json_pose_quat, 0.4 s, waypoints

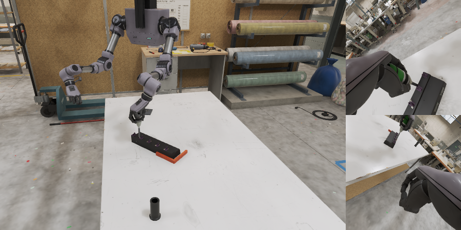R 580 -229 141, 0 1 -100, 50 87 1, 0, tips 15 41 108, 21 50 109, 5 43 70, -11 41 62, -27 38 56. L 643 290 177, -7 5 -100, -72 69 8, 27, tips 14 -25 124, 22 -68 125, 5 -68 125, -12 -43 56, -28 -40 51. Base. Camera 1688 964 831, -82 -36 -45, -41 91 2
{"right": {"position": [0.580, -0.229, 0.141], "rotation": [0.002, -0.258, -0.966, -0.003], "gripper": 0.000, "thumb": [0.015, 0.041, 0.108], "index": [0.021, 0.050, 0.109], "middle": [0.005, 0.043, 0.070], "ring": [-0.011, 0.041, 0.062], "little": [-0.027, 0.038, 0.056]}, "left": {"position": [0.643, 0.290, 0.177], "rotation": [0.021, 0.392, -0.919, -0.035], "gripper": 0.027, "thumb": [0.014, -0.025, 0.124], "index": [0.022, -0.068, 0.125], "middle": [0.005, -0.068, 0.125], "ring": [-0.012, -0.043, 0.056], "little": [-0.028, -0.040, 0.051]}, "base": [0.000, 0.000, 0.000]}

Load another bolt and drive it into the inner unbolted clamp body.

{"right": {"position": [0.581, -0.229, 0.141], "thumb": [0.015, 0.042, 0.107]}, "left": {"position": [0.645, 0.288, 0.176], "gripper": 0.013, "thumb": [0.018, -0.057, 0.112], "index": [0.022, -0.050, 0.119], "middle": [0.004, -0.050, 0.117], "ring": [-0.012, -0.042, 0.056], "little": [-0.027, -0.040, 0.051]}}
